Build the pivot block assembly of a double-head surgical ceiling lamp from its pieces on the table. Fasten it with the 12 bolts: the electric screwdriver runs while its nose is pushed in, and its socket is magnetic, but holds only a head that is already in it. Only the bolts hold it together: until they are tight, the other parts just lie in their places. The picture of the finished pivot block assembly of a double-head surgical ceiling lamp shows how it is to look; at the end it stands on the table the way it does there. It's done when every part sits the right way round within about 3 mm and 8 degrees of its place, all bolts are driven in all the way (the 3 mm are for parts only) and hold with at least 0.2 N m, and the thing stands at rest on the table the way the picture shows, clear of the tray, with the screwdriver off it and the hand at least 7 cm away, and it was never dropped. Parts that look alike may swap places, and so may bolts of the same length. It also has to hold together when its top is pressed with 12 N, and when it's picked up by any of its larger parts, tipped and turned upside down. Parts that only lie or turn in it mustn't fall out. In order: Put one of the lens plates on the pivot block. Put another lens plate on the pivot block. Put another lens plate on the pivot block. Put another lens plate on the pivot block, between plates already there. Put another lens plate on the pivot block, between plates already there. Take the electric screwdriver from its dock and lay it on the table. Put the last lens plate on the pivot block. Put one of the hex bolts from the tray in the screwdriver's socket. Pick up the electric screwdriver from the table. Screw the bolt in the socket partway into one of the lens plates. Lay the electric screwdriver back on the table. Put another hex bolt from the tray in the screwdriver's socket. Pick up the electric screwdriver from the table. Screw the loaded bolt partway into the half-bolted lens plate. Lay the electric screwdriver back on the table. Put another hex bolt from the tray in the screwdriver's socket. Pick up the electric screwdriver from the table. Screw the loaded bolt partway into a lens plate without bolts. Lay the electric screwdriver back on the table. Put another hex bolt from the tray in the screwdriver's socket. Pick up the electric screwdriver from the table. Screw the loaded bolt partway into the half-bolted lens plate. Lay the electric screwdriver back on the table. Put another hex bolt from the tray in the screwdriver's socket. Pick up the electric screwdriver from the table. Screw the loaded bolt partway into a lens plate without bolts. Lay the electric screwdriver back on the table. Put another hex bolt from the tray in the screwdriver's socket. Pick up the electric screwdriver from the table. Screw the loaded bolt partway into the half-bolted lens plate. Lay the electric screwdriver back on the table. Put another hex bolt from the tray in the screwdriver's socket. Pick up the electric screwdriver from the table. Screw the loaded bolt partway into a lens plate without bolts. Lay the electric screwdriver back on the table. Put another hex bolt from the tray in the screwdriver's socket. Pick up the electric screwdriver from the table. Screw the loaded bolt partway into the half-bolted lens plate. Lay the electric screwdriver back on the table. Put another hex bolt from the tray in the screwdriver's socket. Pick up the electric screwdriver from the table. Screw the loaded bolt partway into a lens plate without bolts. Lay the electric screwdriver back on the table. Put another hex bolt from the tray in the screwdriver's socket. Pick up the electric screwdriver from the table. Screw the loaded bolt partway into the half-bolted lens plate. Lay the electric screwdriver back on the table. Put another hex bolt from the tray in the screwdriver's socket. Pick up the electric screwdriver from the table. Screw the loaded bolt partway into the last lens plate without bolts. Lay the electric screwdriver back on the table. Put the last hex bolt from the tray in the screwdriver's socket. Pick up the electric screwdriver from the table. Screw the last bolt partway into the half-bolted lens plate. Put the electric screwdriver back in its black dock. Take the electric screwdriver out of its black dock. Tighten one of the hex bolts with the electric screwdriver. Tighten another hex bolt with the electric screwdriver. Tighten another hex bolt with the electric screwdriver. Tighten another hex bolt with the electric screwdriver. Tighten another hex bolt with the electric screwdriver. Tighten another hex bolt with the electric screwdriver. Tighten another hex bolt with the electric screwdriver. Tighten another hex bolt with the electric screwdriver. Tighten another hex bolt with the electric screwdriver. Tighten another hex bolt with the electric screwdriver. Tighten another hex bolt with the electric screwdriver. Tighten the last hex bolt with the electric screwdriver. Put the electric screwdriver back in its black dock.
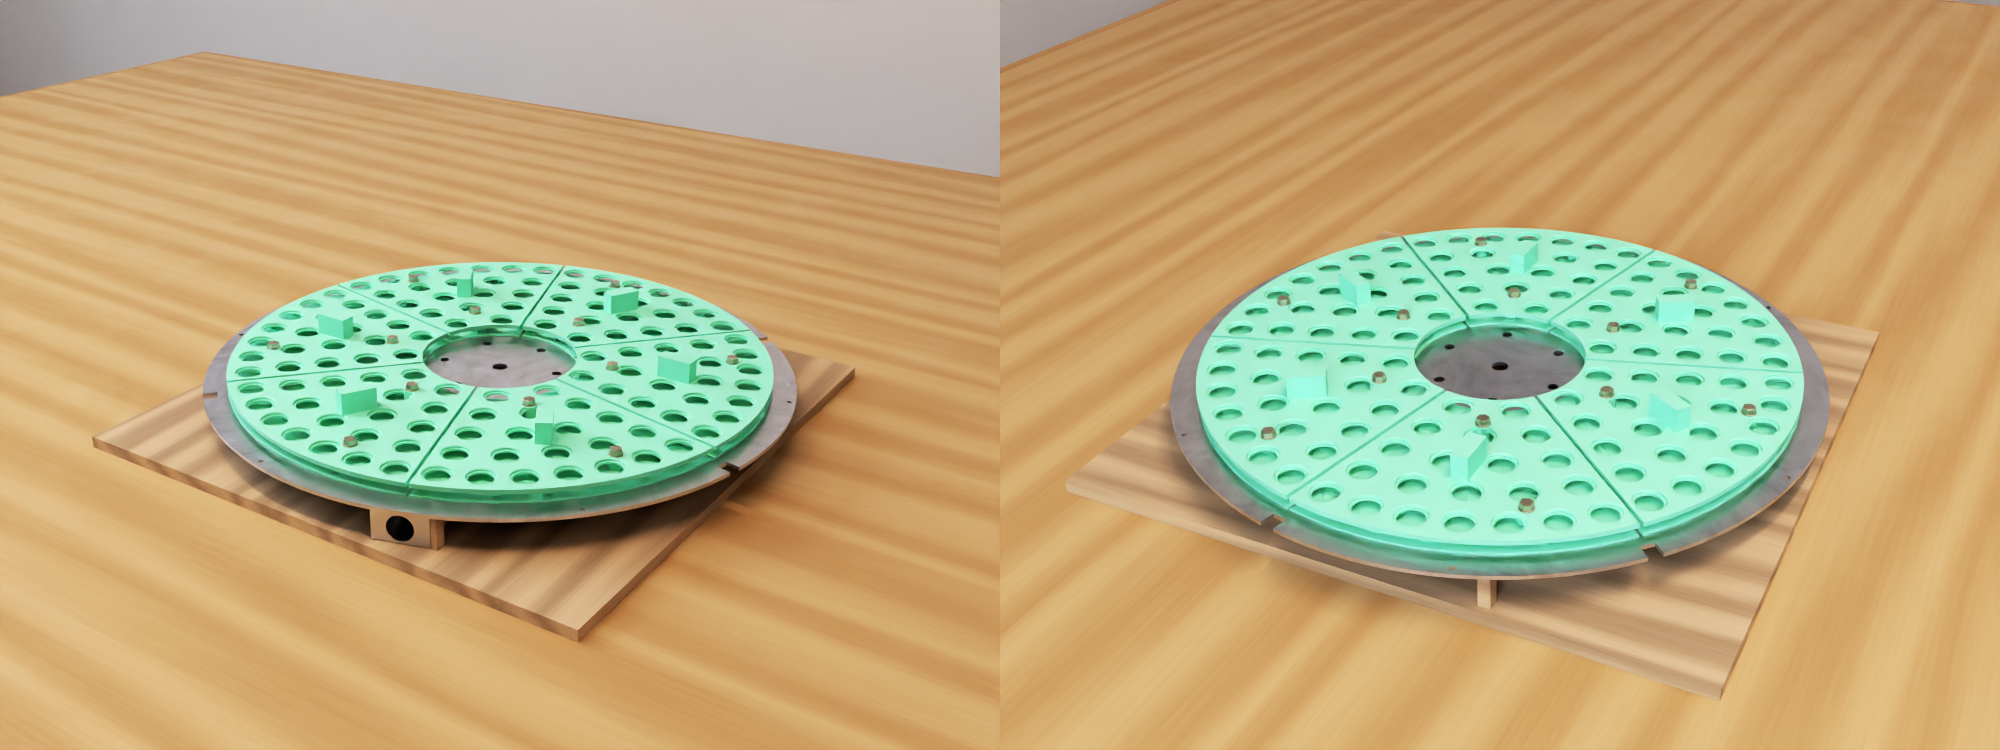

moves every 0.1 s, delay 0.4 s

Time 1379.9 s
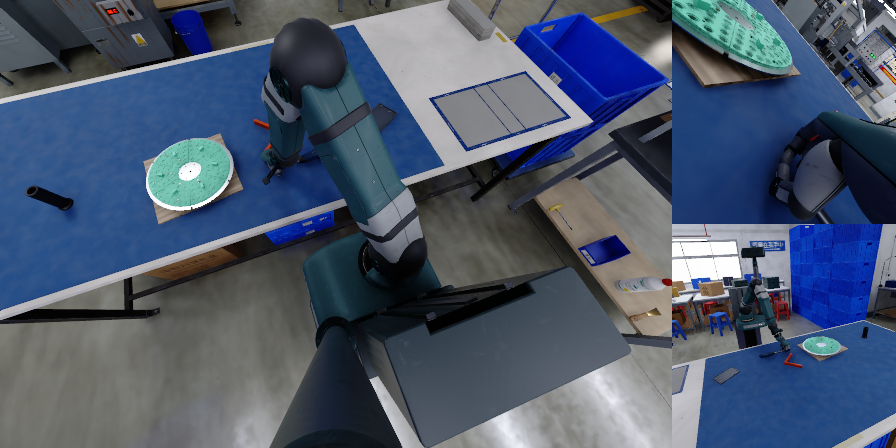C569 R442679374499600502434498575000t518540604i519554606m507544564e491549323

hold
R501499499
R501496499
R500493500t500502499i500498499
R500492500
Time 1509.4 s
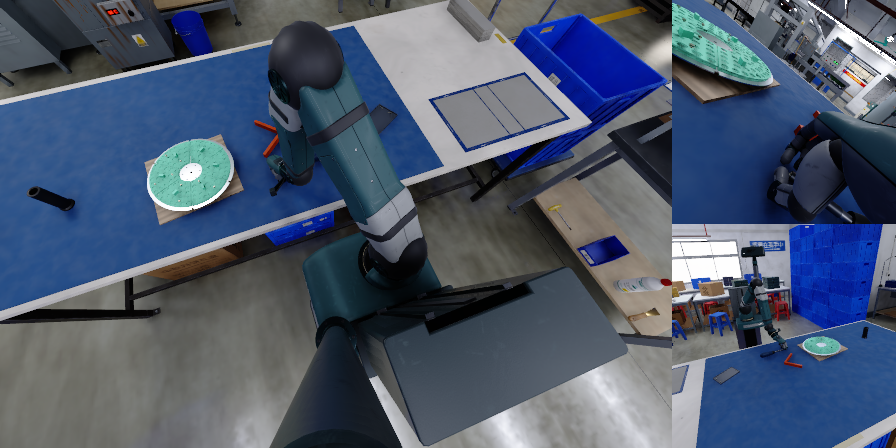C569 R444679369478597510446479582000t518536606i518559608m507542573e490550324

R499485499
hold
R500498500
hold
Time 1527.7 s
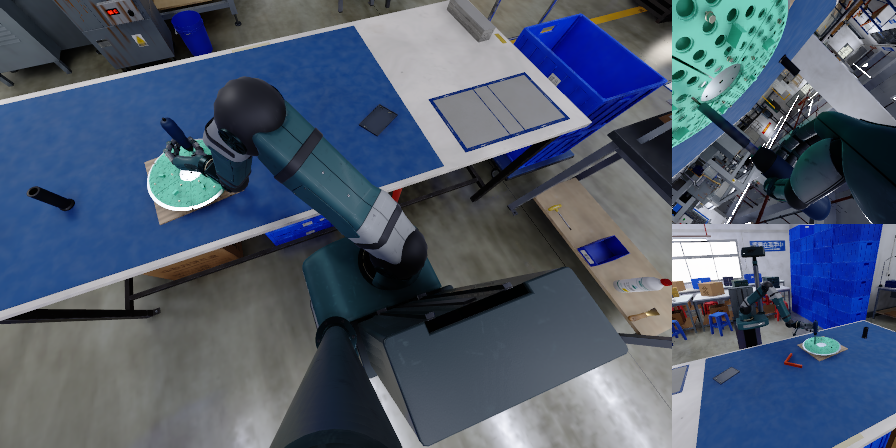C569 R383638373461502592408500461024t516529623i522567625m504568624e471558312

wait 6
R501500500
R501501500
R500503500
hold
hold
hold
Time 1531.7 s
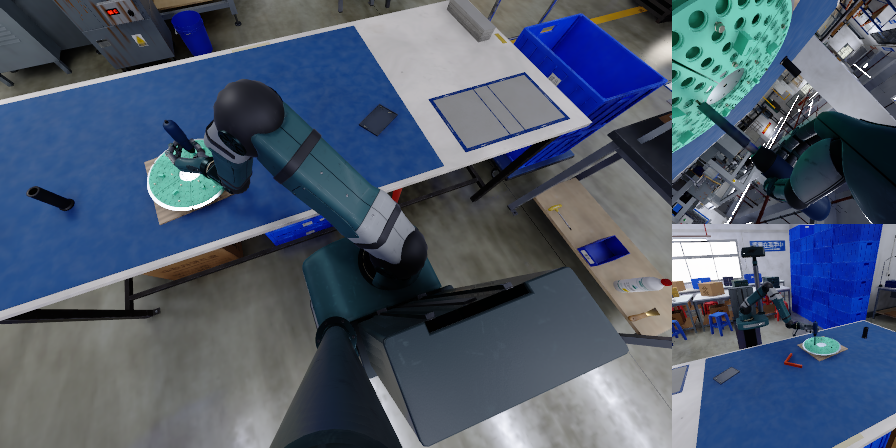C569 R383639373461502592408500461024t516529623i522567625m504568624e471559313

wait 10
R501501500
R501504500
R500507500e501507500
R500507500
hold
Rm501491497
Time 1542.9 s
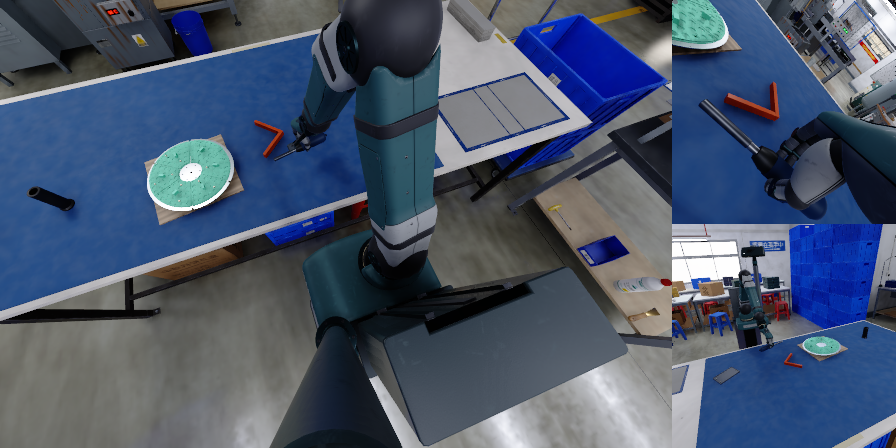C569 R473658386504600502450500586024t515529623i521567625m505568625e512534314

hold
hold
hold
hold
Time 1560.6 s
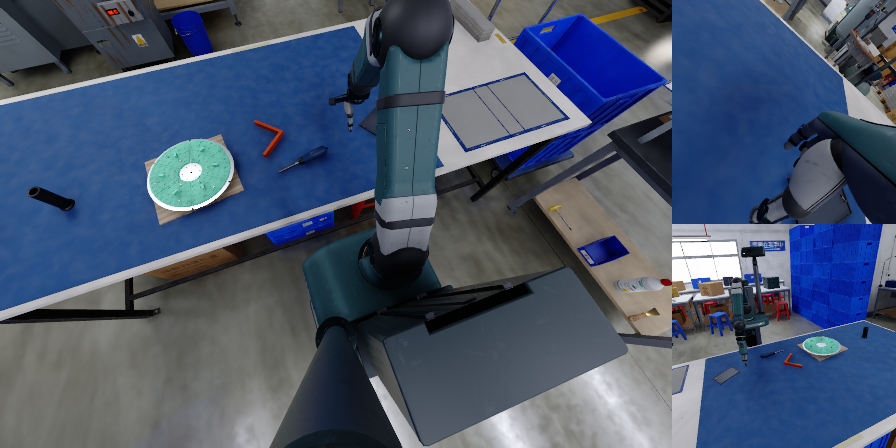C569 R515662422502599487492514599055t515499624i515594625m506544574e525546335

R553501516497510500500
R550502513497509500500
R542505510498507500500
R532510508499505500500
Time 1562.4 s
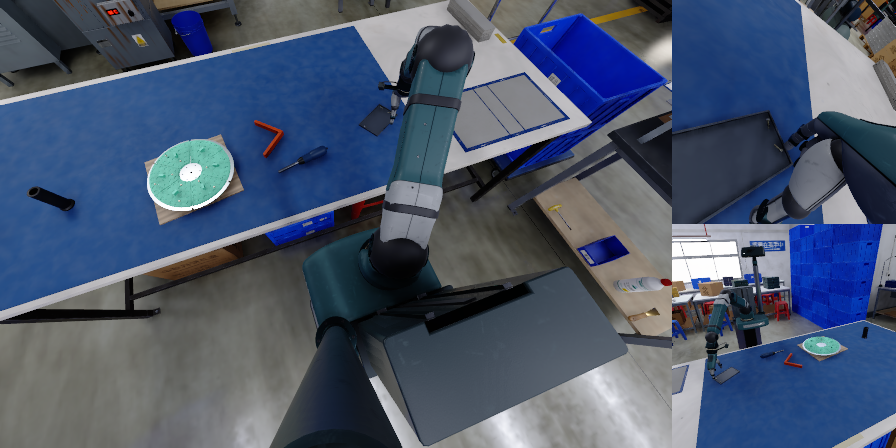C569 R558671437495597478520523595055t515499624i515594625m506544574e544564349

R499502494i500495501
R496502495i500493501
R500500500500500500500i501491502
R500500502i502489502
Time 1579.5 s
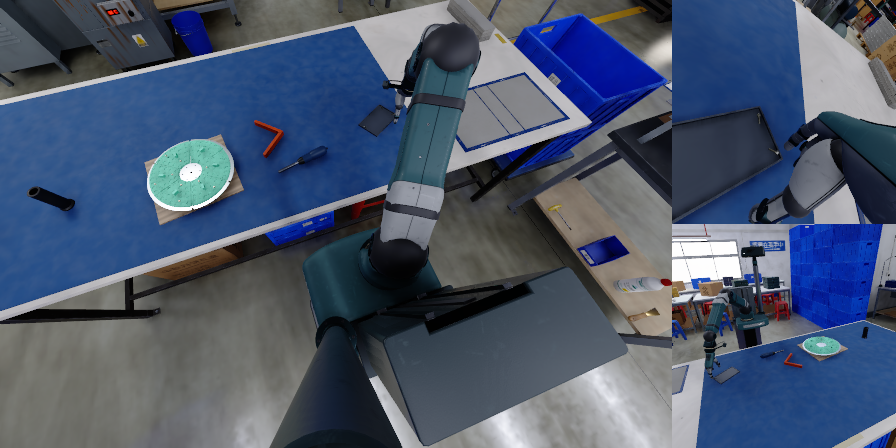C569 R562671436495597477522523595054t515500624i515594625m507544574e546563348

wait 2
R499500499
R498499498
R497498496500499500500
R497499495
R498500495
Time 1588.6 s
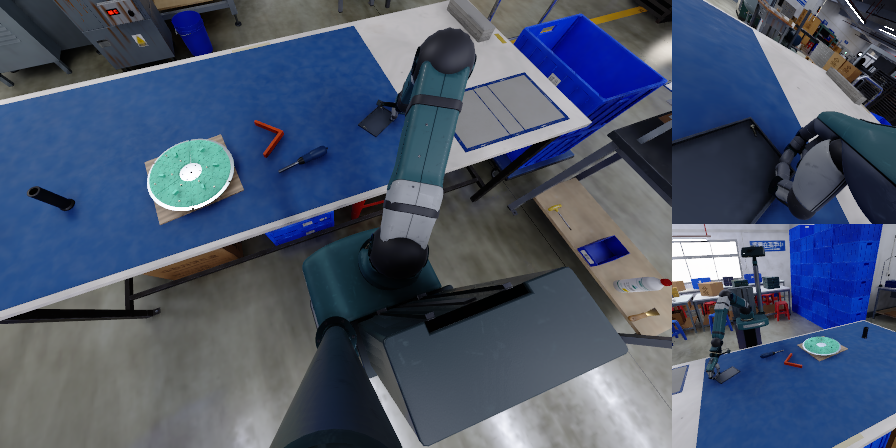C569 R561679442490599512538493592000t519540605i519554606m506544565e546565349

R500500500t499501500
Rt499502500m500500501
hold
Ri500499500
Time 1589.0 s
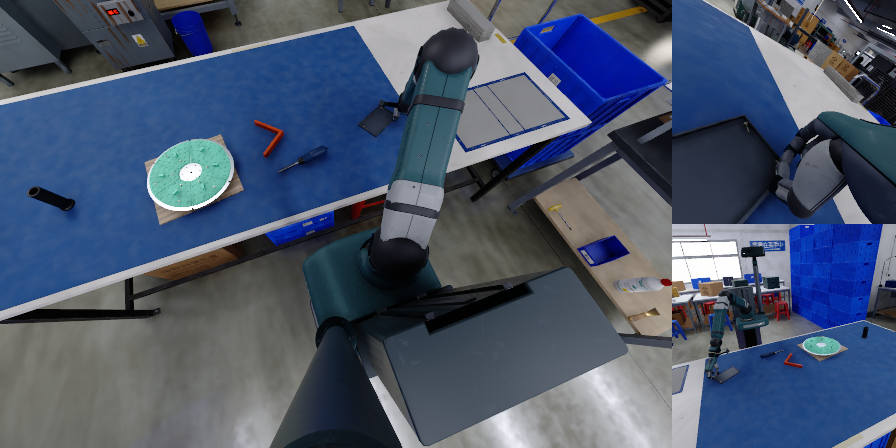C569 R563679441490599512539492592000t519541605i520553606m506545564e547565349

Rt499503499m500500499
Ri500498500
hold
hold
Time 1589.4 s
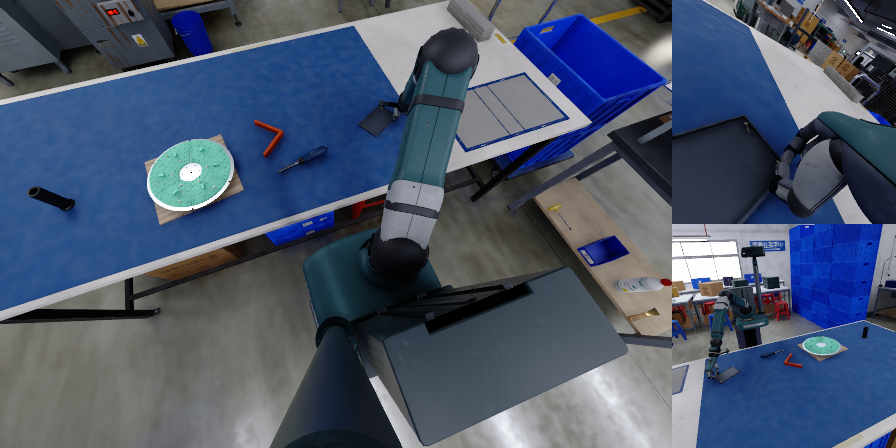C569 R563679441490599512539493592000t519541605i519553606m506545564e547565349

R502501500
R503501499501500500500
hold
R500500500500500500500
hold
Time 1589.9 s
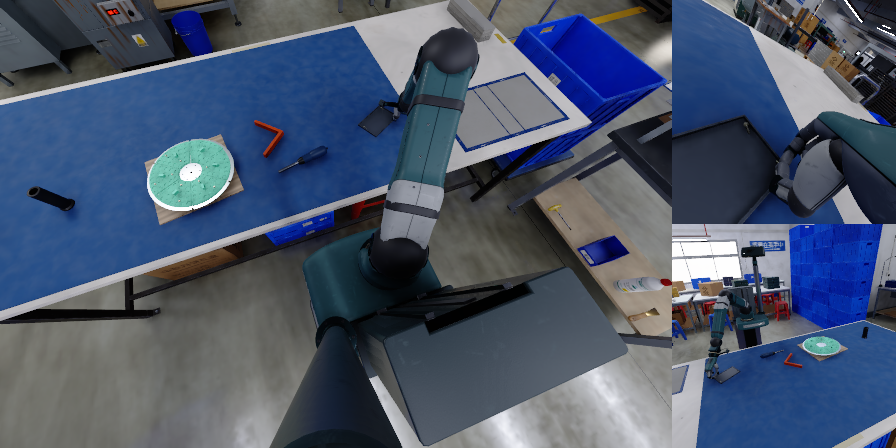C569 R563679441490599512539493592000t519541606i519553606m506545563e547565349

Rm500500499
hold
hold
hold
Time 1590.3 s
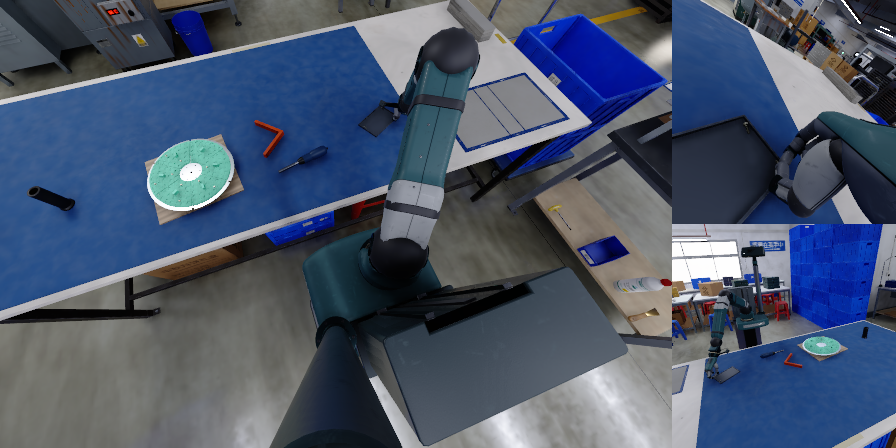C569 R564679441491599513539492592000t519541606i519552606m506545563e547564349

hold
R501500501
R503500501
hold
R500500500t499504498
Ri500498499
hold
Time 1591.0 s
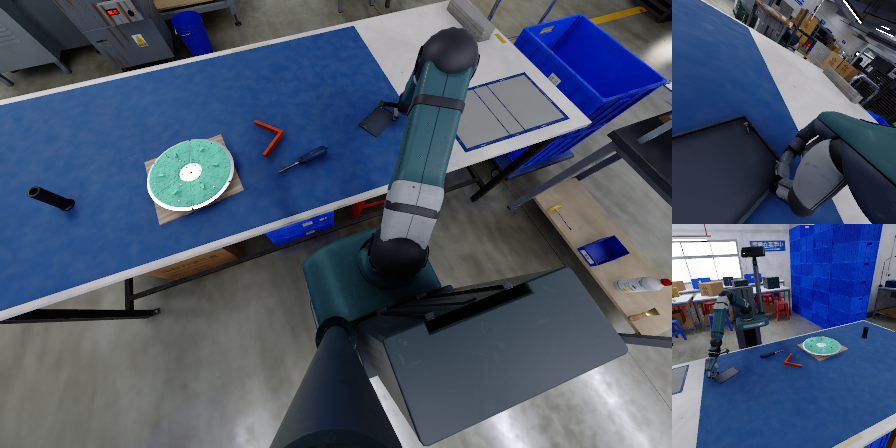C569 R563679441490599513539492592000t519541606i519552606m506545562e547564349

hold
hold
hold
hold
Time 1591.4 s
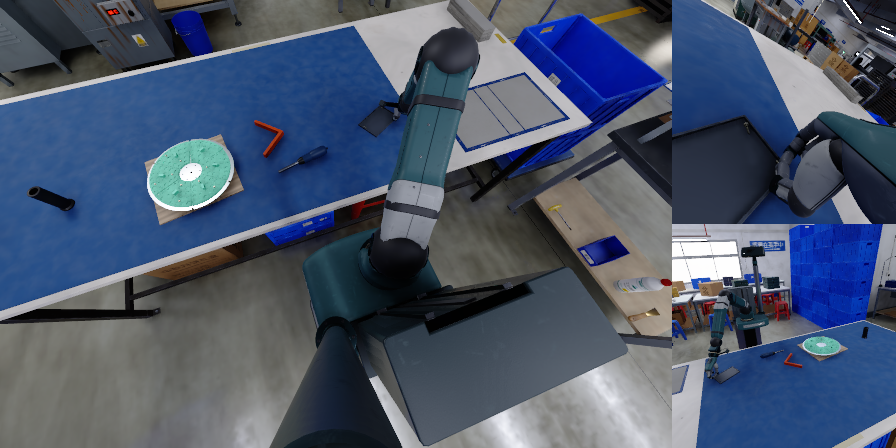C569 R564679441490599513539492592000t519542606i519552606m506545562e547564349

R501501501t499503498m500500501
Rt499500499i500501500m500501503
R501500501t499495500i499505501m500497506
Rt499494501i499507502m500500507
R500498500t499494501m500499505
R500496499t498494501m500500503
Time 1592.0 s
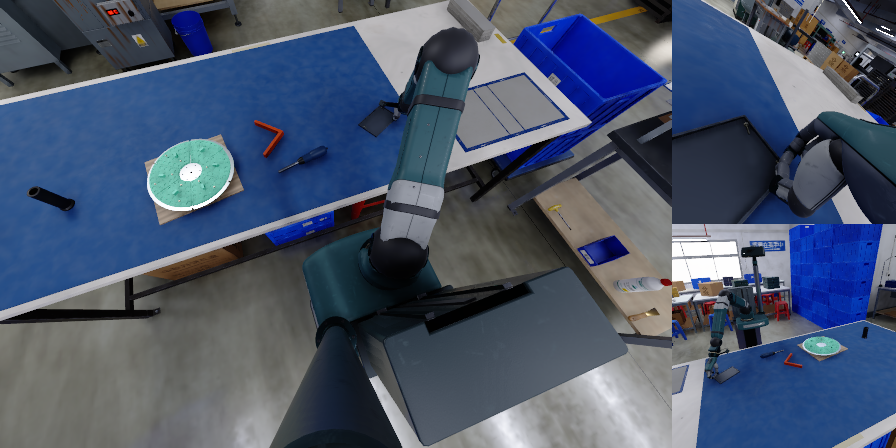C569 R564679441491599513539492592000t519541606i519552606m506545563e547564349

R500493499i500501500m500500502
R500490500t499498500m500500502
R502488498t500501500m500500502
R506487495500502500500m500500502
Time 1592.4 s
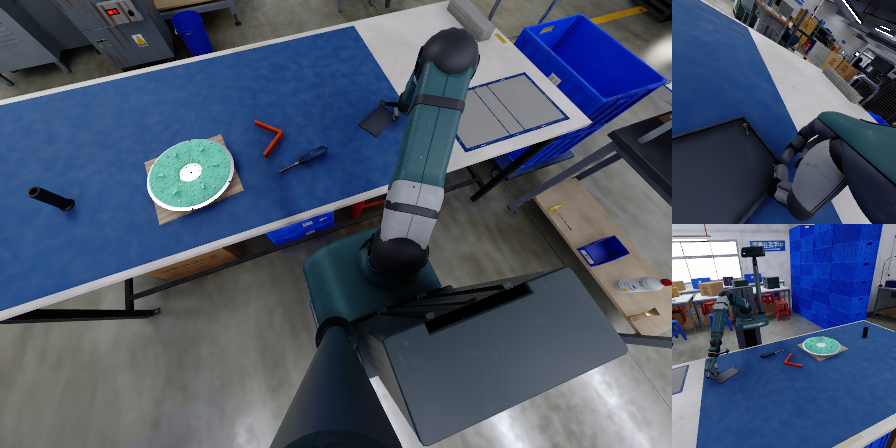C569 R564678441491599513539492592000t519537606i518559608m506544570e547564349

R509489492m500500502
R508493493499502500500m500500502
R505497495
R503499497500501500500
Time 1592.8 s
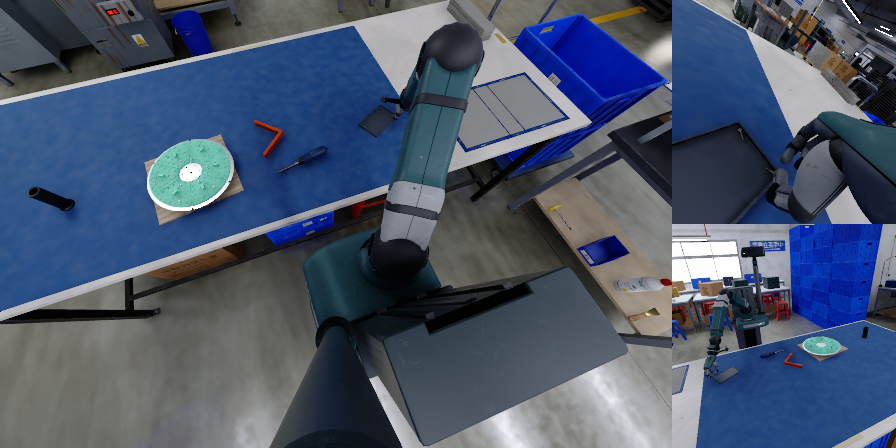C569 R565674441491599513539492592002t517534606i518559608m506543572e547562347

hold
hold
hold
hold
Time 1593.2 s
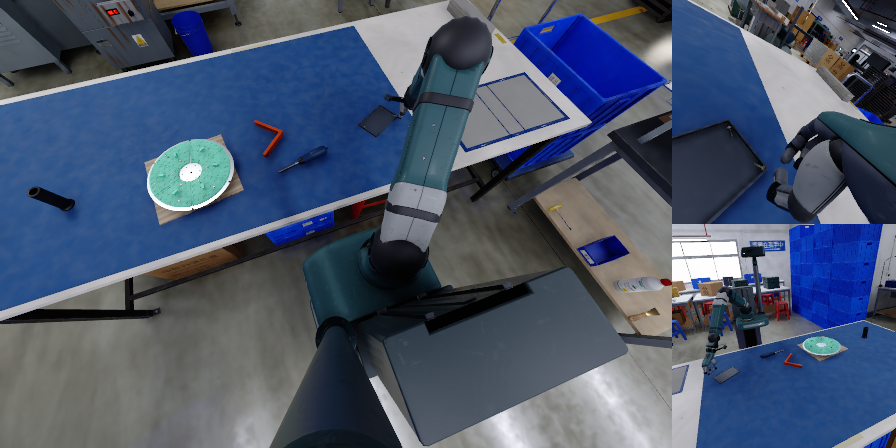C569 R567672438491599512541493591002t517535606i518559608m506543574e548559345

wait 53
R500499500t500496500i499504500
R500493500499500500500t499485501i498515500
R499485500498499500500t498481506i497525510
R497484496493496499500t499479514i497527517
R494489492486492498500t499476516i499519515
R492494490482490498500t501483512i500508507
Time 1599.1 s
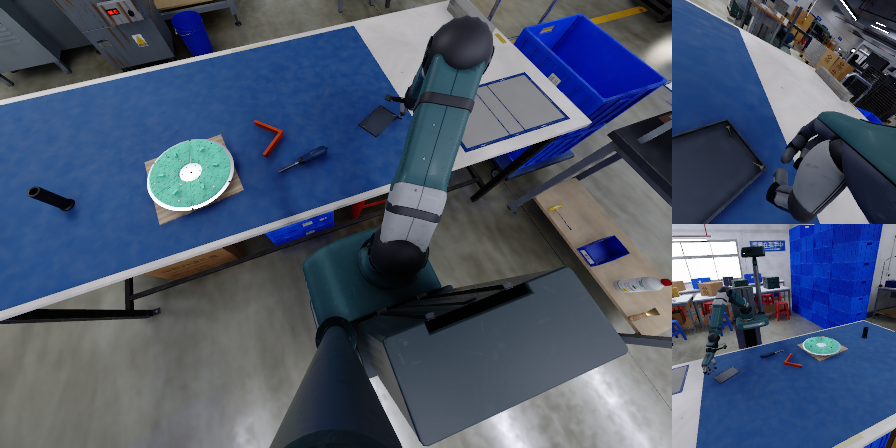C569 R567671438491599513542492591004t517533606i518561608m506543574e548559344

R491498489482489498500t500491504i501504501
R492500491485491499500t499498501
R494500494489493500500t500498500
R497500497494496500500t499498500i500501500
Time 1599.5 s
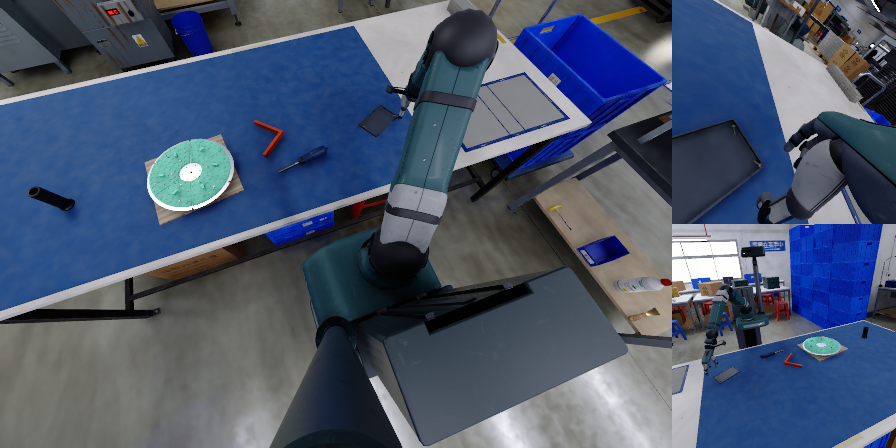C569 R566666435492600498535504594047t516506622i515591625m506543574e547556342

hold
hold
hold
hold
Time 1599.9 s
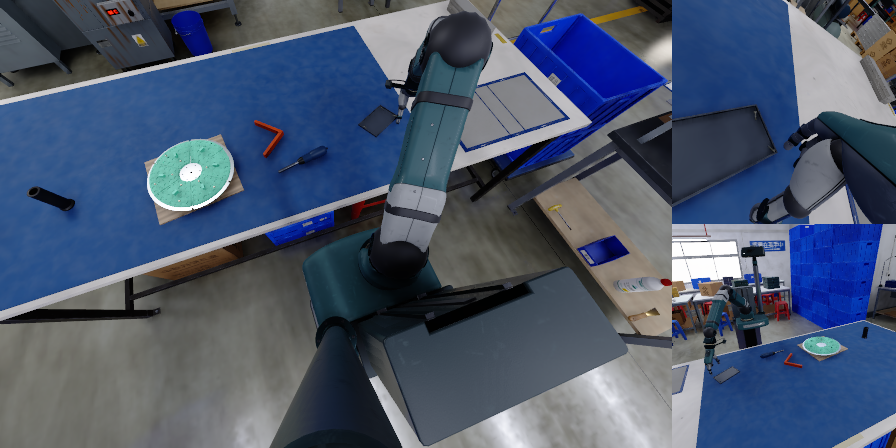C569 R563666431494598479524522595054t516500625i516594625m506543574e546557343

R500502499
R499506499
R499510500
R500511500
R500509500
R500506499
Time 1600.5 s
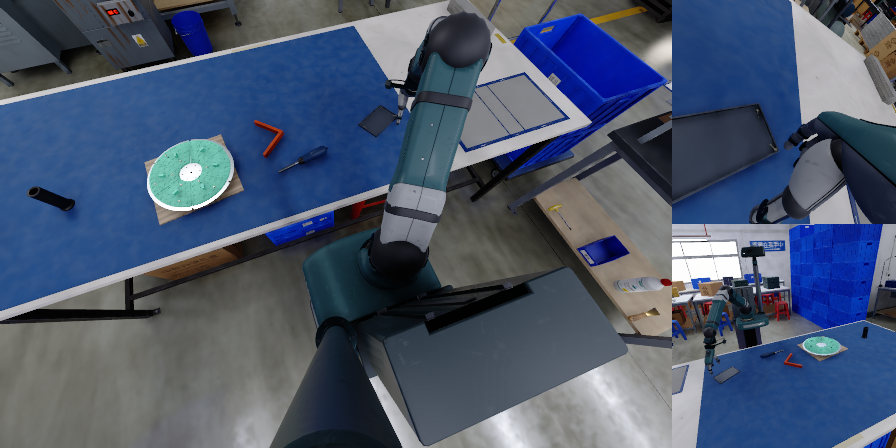C569 R563666431495597478523523595055t515499624i515594625m506543574e546557344

R500504500
hold
hold
hold
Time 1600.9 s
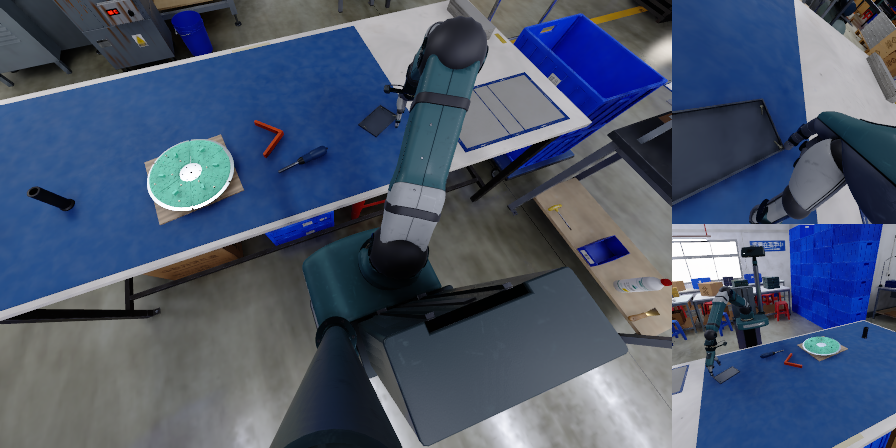C569 R563670431495597478523523595055t515499624i515594625m506543574e546559345

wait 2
R500501499
hold
R500501500
hold
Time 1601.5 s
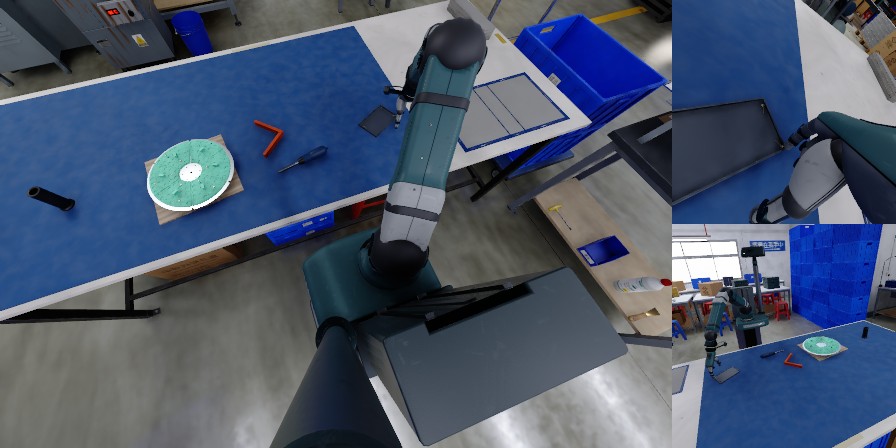C569 R563671431495597478523523595055t515499624i515594625m506543574e546560346

hold
hold
R499501499
R498501499
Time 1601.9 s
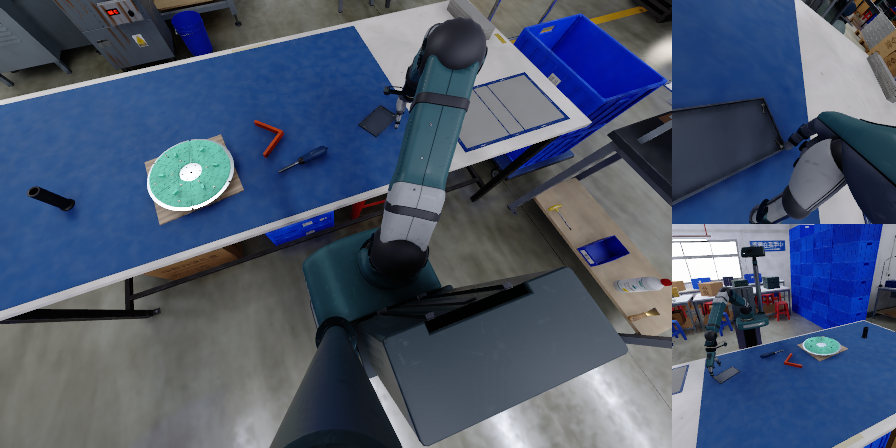C569 R563671431495597478523522595054t515499624i515594625m506543574e546560346

R496501498499499500500
R495501498i500500501
R495501498
R496501499
R496501499500499500500
R496500499
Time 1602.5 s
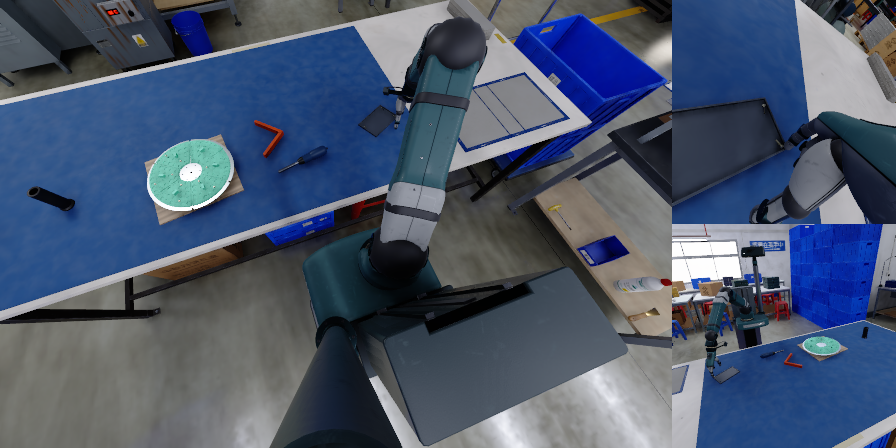C569 R562671430495597478523523595055t515499624i515595625m506543574e546559345

R496499499500499500500i500500499
R495500499
R495500499
R496500499500499500500
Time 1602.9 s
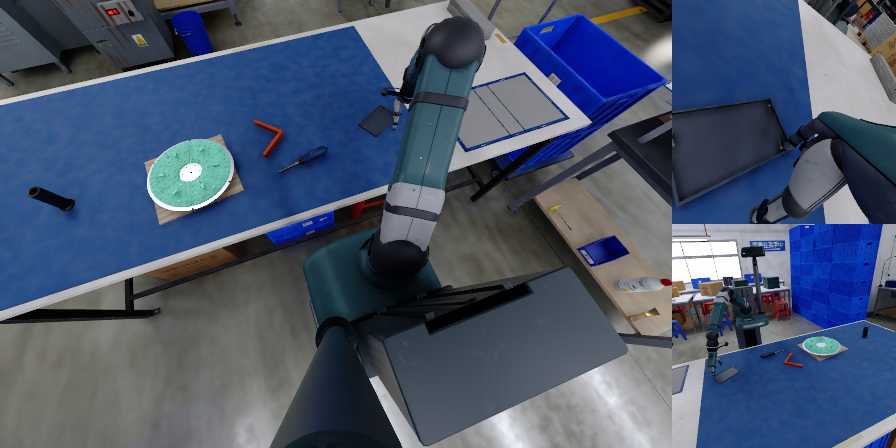C569 R560672430495597478522523595055t515499624i515595626m506543574e545559345

R496501499
R496501498
R496501498
R496500499500499500500
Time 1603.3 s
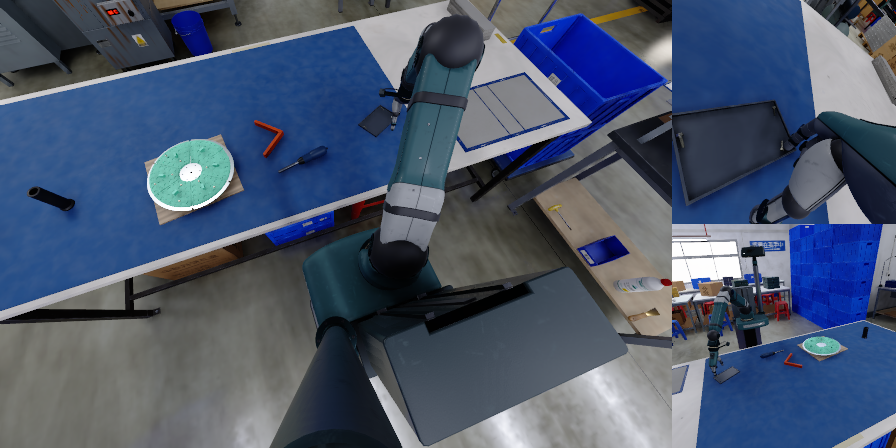C569 R558672429495597478521523595055t515499624i515594625m506543574e544559345

hold
R499500500
hold
hold
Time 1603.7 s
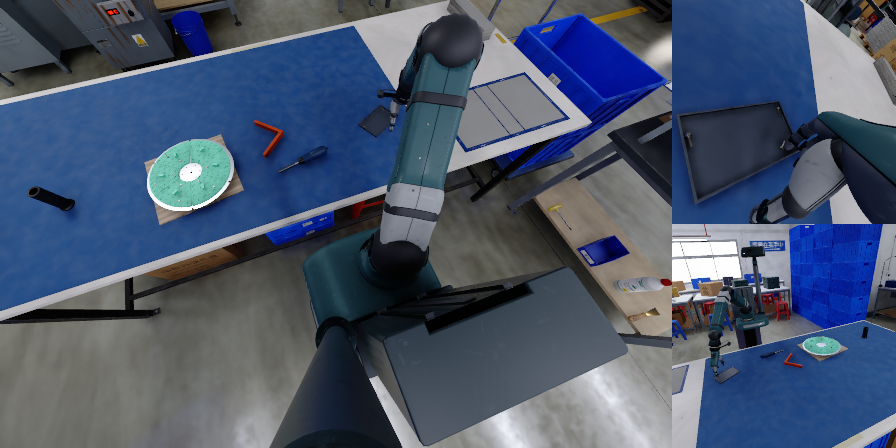C569 R557672428495597478520523595055t515499624i515595625m506543574e544558345

hold
R500498500
R500492501
R502489503503502500500
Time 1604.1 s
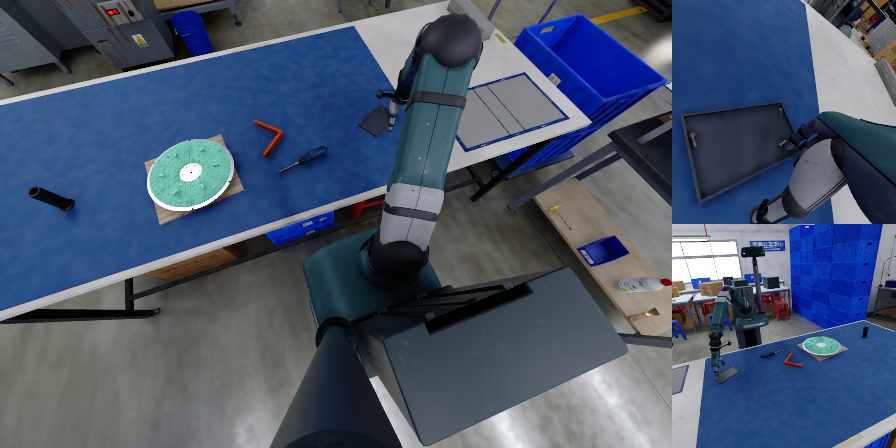C569 R556672428495597477519523595055t515499624i515595625m506543574e543558345

R506491507509505500500
R510497512515507500500t500505499i500493496
R512503517517508500500t500510494i500486487
R512506518515507500500t500513486i501485483
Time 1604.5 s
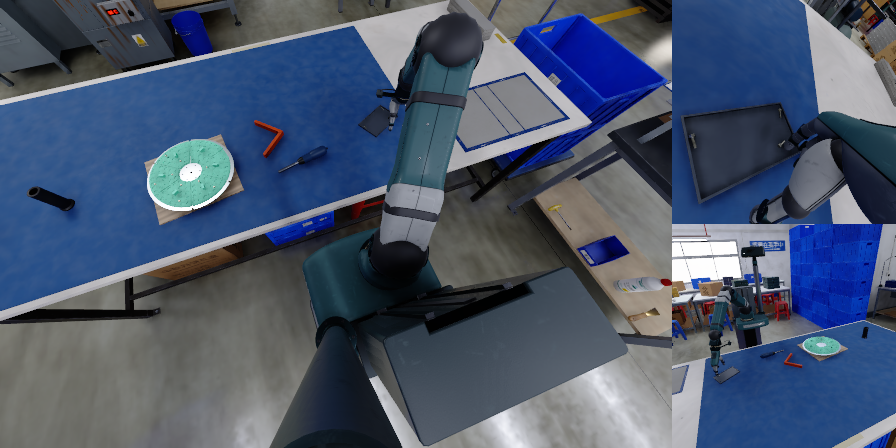C569 R556671429495597477519523595055t515499624i515595625m506543574e543557344

R510507515509504500500t500512484i501489487
R507506510504502500500t501509487i501491494
Rt501512493i501490498
R501501501i501488500
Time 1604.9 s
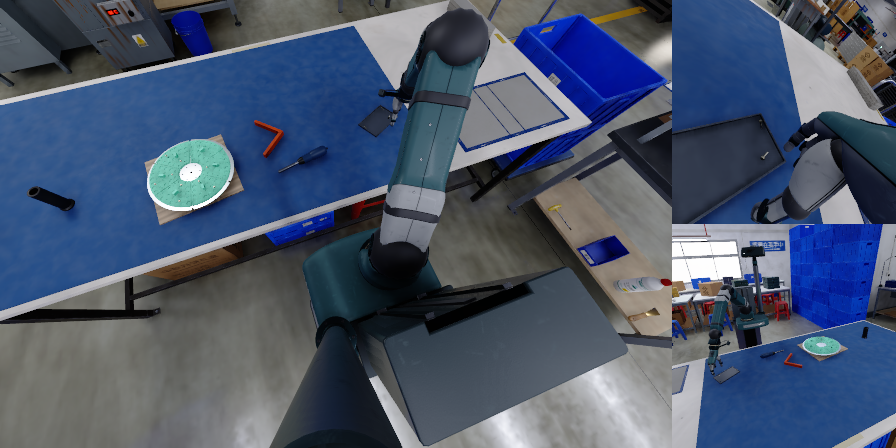C569 R560669434494600496528506596046t515504623i515586621m506543574e544556343

Rt501511500i501489500
Rt501507500i500495500
Rt501505500i501496499
Rt501506500
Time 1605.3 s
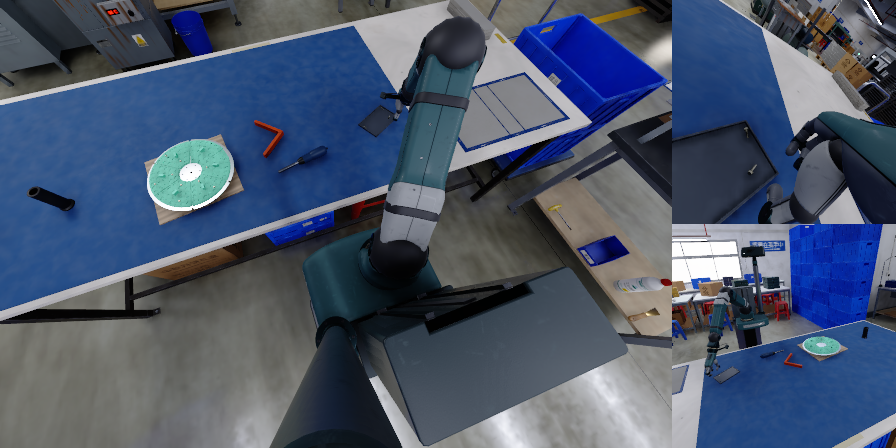C569 R563671439494600504532498595024t516518607i517572608m506543574e546559345

Rt500497499i501495498
Rt500503497i501490496m500500497
Rt501509494i503486493
Rt501513494i502488493m500500497
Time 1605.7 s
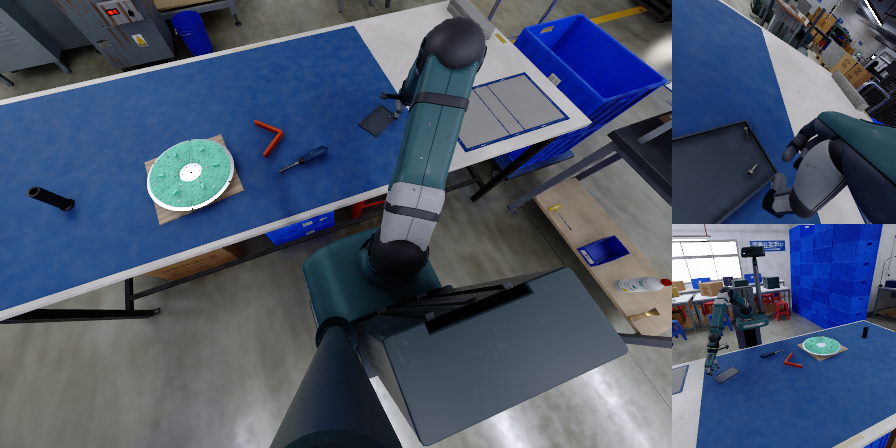C569 R563672439494600504532498595009t517529607i518563608m506543574e546559345

Rt501510496i500494497m500500497
Rt500496504i497511506m500500503
hold
Ri498509505m500500502
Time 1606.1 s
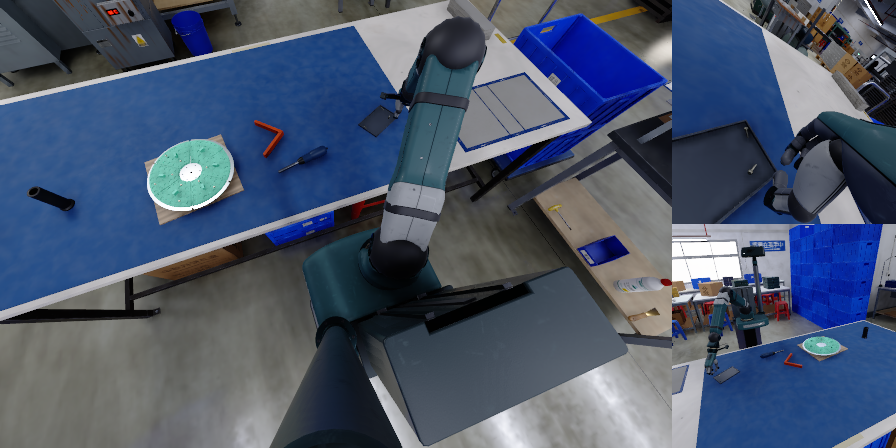C569 R563672439494600504532498595000t518533604i520553604m506543572e546559345

Rm500500501
Ri499501500m500500501
hold
hold
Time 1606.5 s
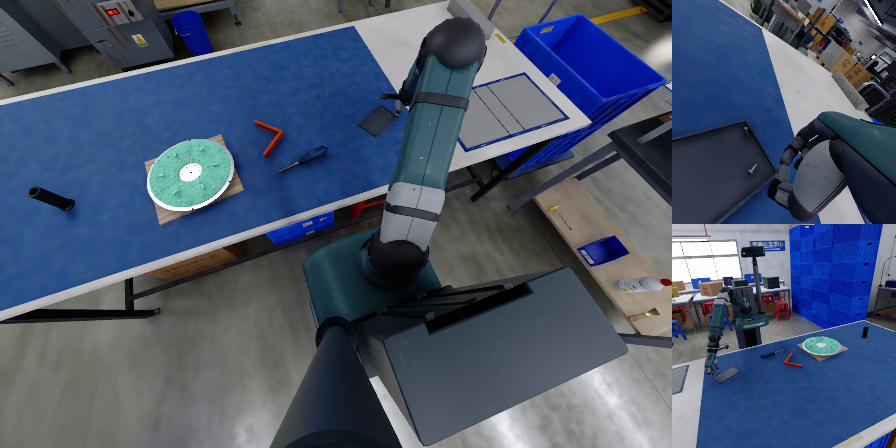C569 R563672439494600504532498595000t518536605i519557606m506543573e546559345

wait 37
R500498500t499494500i499506500
R499491499499500500500t498484501i498518500
R498485496497499500500t498482509i497526513
R492484486491496500500t499478516i497527517
R487490476485493499500t501479516i499517514
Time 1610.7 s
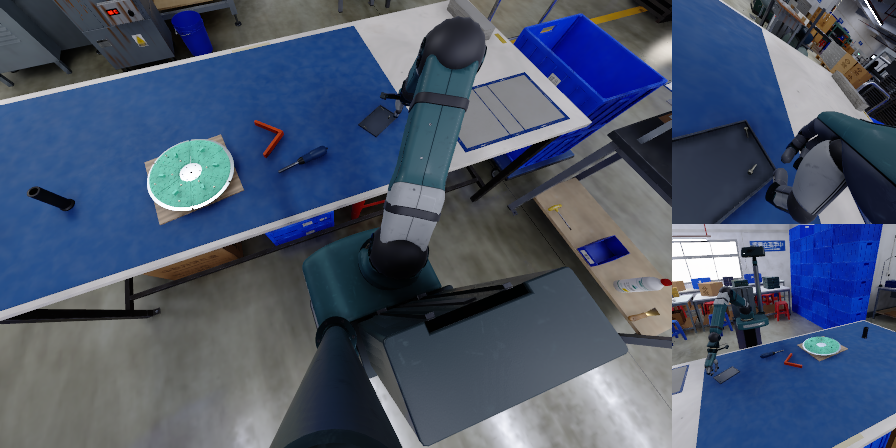C569 R563672439494600504532498595003t518534606i518560608m506543574e546559345

R485496473483492499500
R487502476485492500500t500492503i501502501
R492509486490495500500
R497515495t498499500
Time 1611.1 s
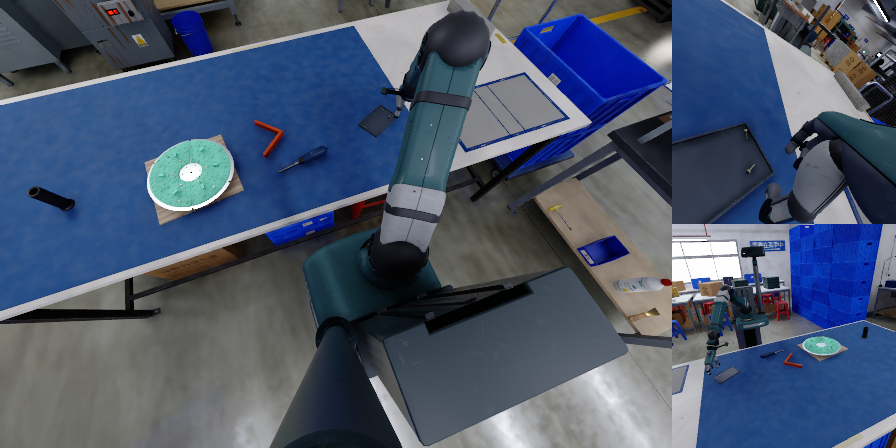C569 R561667436494600498529503595034t516515615i515586620m506543574e545556343

R498515500
R497511501
R495506501500499500500
R493502502
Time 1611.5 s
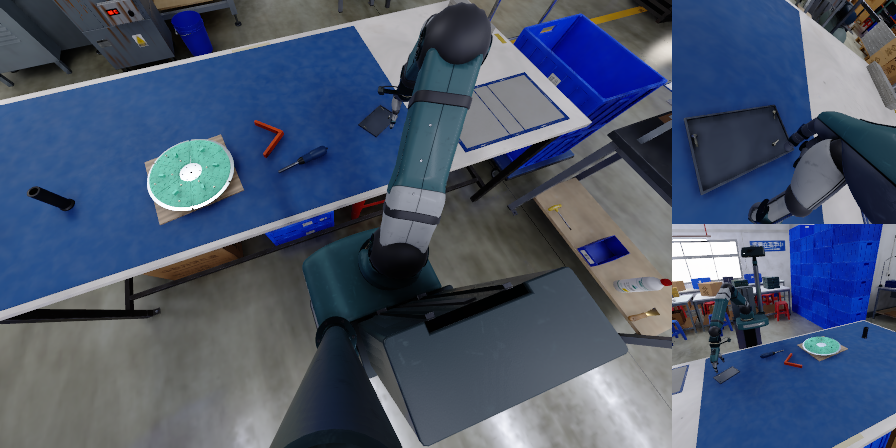C569 R556667426496598478520522596053t517500624i515594625m506543574e543554342

R493500503500499500500
R493500503500498500500
R493500504
R494499505
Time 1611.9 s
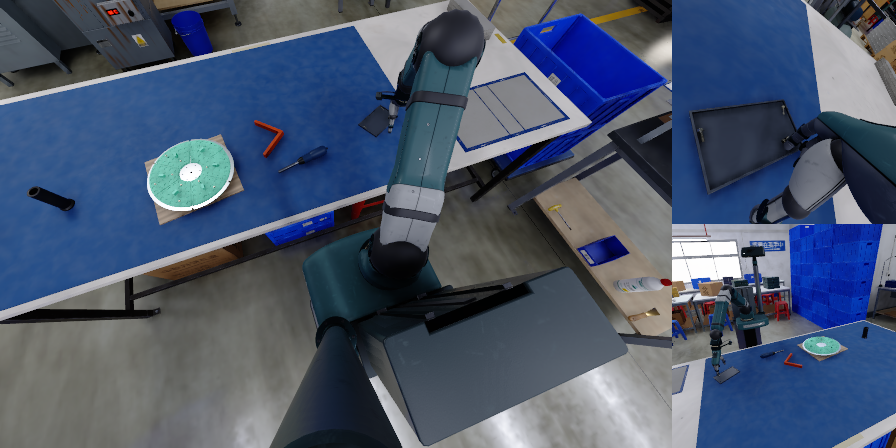C569 R555672426495597477519523595054t515500624i515594625m506543574e543557344

R496497504500499500500
R498494503501500500500
R500488503503501500500
R503485504506504501500
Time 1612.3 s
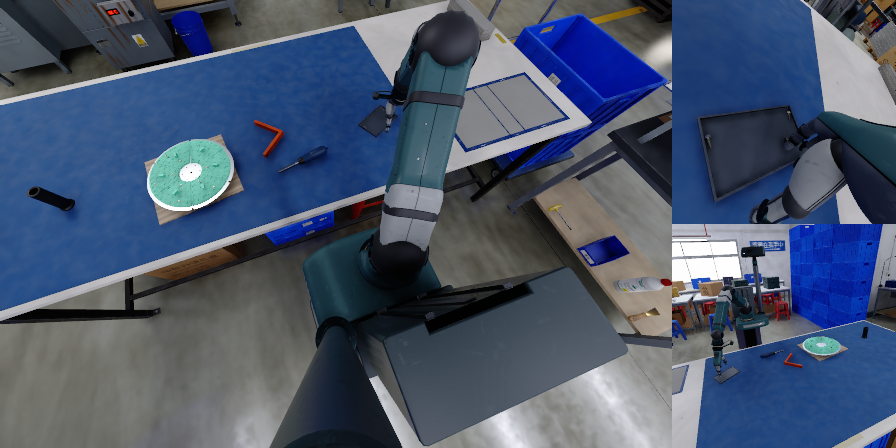C569 R552672428496597477517523596054t515500624i515594625m506543574e542557345

R506491508512508502500
R508501512518511503500t500504500i500494498
R509508514519511503500t501509495i500486486
R510509515517510503500t500512487i501485483
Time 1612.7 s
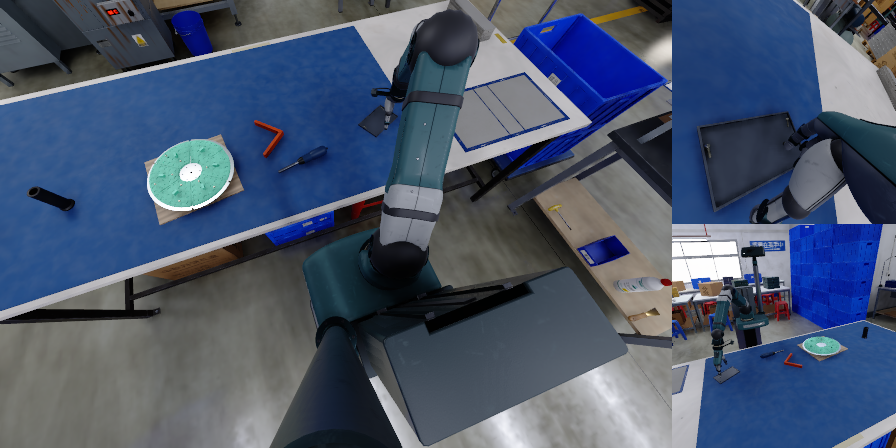C569 R551670429496598479517521596054t515500624i515594625m506543574e541556344

R509508513511507502500t500512483i501489485
R507507510505503501500t500509487i501491494
R504504506502501500500t501512493i501490499
Rt501510497i501488500
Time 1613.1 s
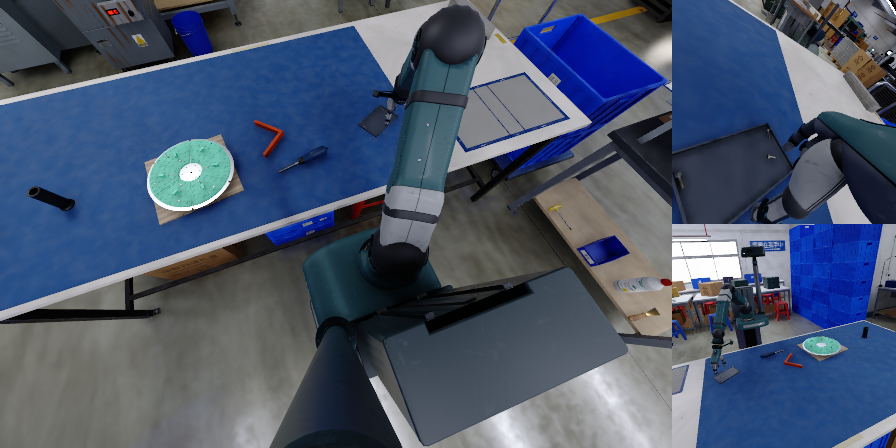C569 R554669435491600501530501595047t515503624i515587622m506543574e542555343

Rt501511499i501489500
Rt501508499i501495500
Ri501496500
Rt501506500
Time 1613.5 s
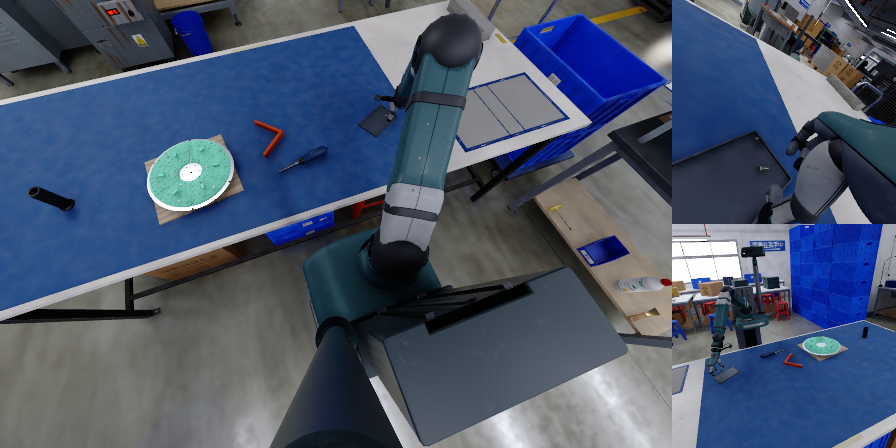C569 R557671439490599512536492593025t516518608i517572608m506543574e544558345

Rt500497499i501495498m500500499
Rt500504497i501490495m500500497
Rt501510494i503486492
Rt501513495i502488494m500500497
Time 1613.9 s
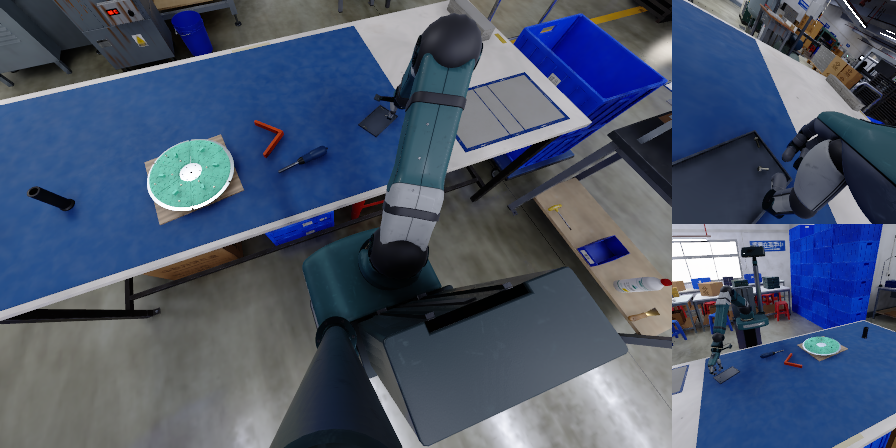C569 R557671439490599512536492593009t517529606i518563608m506543574e544558345

Rt501509497i500495498m500500497
Rt500495504i497511506m500500503
hold
Ri498509504m500500502
